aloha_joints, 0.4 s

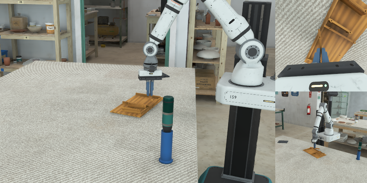R joints 73 35 118 1 27 -104, 195 -441 818, 1 1 -100, 50 -87 0, 5. Torso joints 480. Base. Camera 1741 105 1335, -89 -35 -30, -37 93 1
[1.280, 0.616, 2.060, 0.026, 0.467, -1.821, 0.05, 0.480, 0.000, 0.000, 0.000]

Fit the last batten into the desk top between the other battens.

[1.291, 0.648, 1.990, 0.018, 0.513, -2.332, 0.05, 0.480, 0.000, 0.000, 0.000]
